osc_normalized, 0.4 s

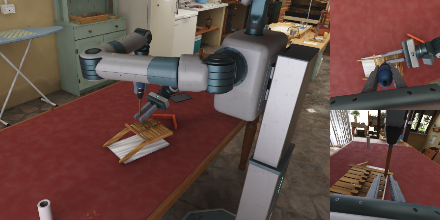R 538 46 870, 16 90 -41, 98 -17 0, 27. L 536 44 1025, 1 0 -100, -32 -95 0, 36. Camera -262 1065 1594, 48 -75 -46, -82 -56 6

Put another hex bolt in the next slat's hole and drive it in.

[-0.005, 0.002, -0.019, 0.000, 0.000, 0.000, 0.58, 0.000, 0.001, -0.111, 0.002, 0.001, 0.044, 1.00]
